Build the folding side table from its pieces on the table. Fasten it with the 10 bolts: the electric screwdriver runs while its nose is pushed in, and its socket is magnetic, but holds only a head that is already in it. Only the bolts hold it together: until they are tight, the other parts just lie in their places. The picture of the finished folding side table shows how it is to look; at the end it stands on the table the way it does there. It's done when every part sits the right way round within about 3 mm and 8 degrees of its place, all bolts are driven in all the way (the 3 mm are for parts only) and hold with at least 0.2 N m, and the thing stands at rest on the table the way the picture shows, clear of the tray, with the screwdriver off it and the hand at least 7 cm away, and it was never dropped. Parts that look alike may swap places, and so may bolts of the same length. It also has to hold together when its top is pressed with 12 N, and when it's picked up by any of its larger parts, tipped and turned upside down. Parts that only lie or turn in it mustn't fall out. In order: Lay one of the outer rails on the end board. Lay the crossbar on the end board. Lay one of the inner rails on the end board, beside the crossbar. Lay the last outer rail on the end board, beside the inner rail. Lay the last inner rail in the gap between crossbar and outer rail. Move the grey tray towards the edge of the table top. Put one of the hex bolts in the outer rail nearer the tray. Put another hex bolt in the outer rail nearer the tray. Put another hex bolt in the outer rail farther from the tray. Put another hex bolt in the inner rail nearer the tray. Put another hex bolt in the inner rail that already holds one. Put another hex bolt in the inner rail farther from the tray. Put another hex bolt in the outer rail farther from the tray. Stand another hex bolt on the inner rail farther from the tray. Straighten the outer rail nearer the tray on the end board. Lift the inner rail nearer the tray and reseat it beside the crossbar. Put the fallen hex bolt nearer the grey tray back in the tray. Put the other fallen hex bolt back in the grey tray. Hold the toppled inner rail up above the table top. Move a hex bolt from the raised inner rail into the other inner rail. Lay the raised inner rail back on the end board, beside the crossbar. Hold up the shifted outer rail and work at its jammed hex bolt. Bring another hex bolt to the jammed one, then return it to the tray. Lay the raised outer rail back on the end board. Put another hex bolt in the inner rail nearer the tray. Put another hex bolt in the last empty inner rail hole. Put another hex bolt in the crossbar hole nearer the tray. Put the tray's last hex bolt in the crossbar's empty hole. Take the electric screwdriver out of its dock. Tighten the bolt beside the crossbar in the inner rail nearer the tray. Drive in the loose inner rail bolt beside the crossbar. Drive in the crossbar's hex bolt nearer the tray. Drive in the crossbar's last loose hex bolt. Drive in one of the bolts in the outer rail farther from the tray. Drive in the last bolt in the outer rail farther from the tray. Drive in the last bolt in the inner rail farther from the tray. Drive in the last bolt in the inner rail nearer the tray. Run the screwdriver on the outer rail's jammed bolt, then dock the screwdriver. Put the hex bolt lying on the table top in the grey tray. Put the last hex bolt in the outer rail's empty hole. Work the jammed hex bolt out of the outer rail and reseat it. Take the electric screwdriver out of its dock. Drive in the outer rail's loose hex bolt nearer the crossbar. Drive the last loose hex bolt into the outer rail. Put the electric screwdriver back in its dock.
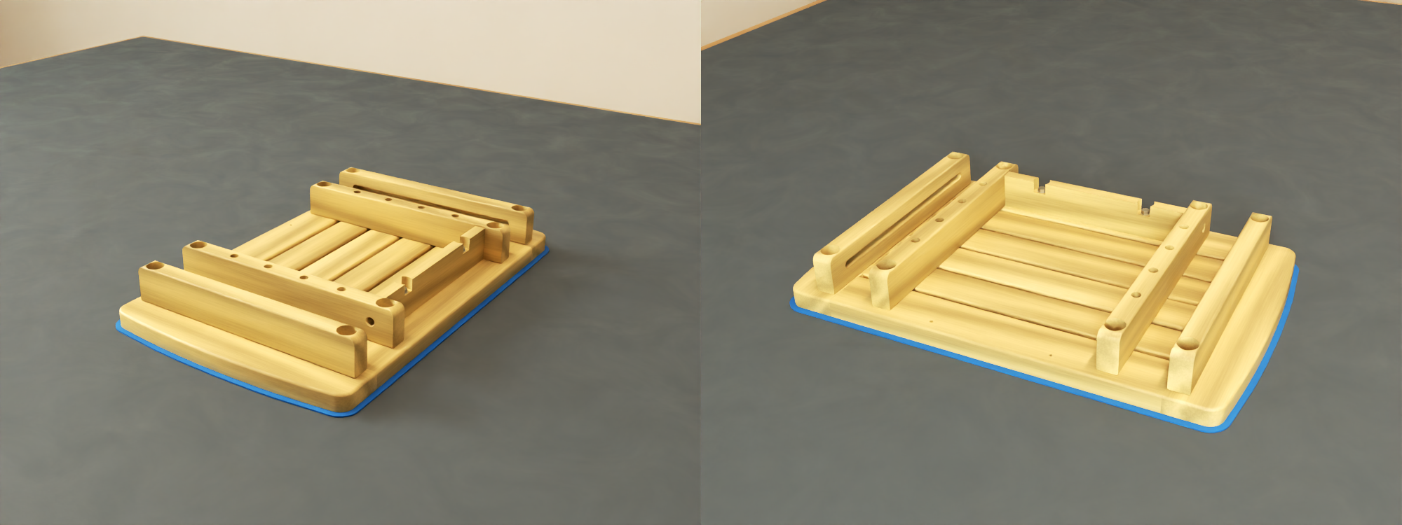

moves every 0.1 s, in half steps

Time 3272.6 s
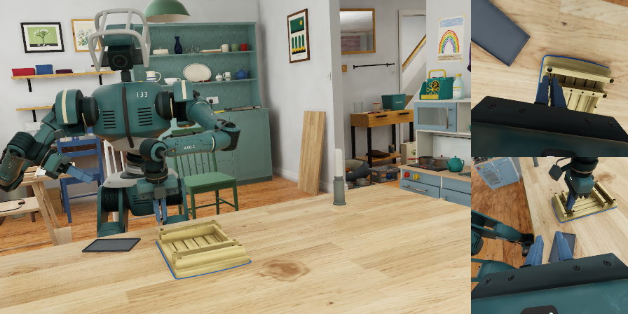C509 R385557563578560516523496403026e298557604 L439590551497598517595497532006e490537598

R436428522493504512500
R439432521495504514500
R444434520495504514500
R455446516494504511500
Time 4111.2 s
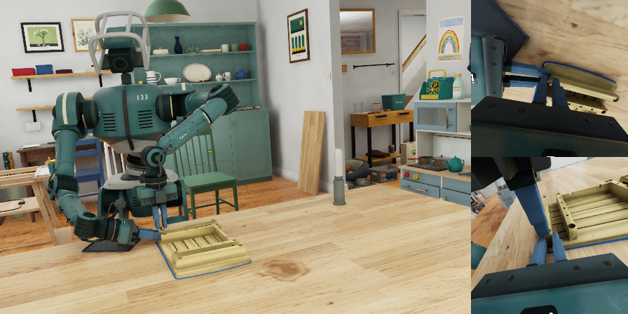C509 R437604555589532533534501406013e349572598 L437598556501600500591499542010e491507593

L498508499
L500506500
hold
L501504498
L501504498
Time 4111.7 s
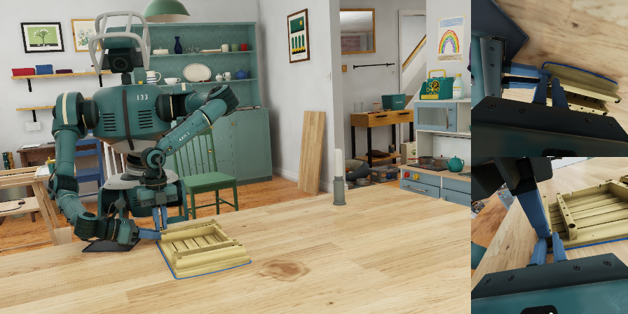C509 R437604555589532533534501406013e349572598 L437599556501600500591499542010e491508593

hold
L501504498500500500490
hold
hold
hold
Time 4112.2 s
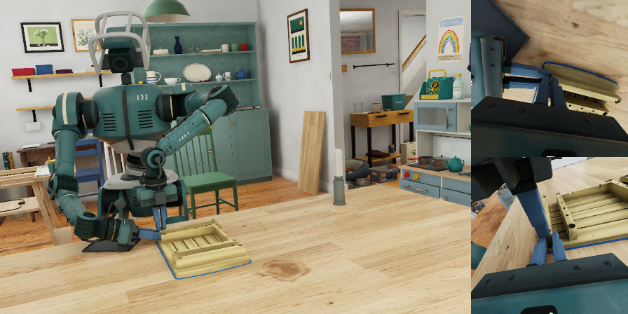C509 R437604555589532533534501406013e349572598 L437599556501600500591499542006e491508593

hold
hold
hold
hold
hold
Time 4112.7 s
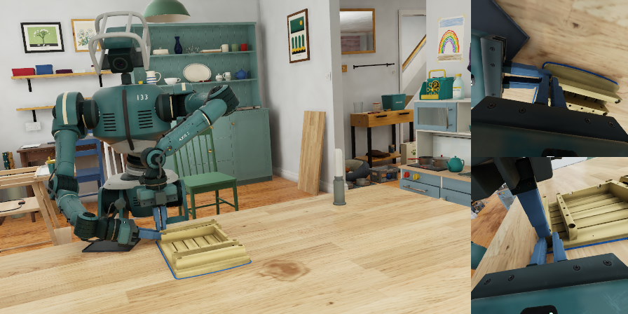C509 R437604555589532533534501406013e349572598 L437599556501600500591499542006e491508593

hold
hold
hold
hold
hold
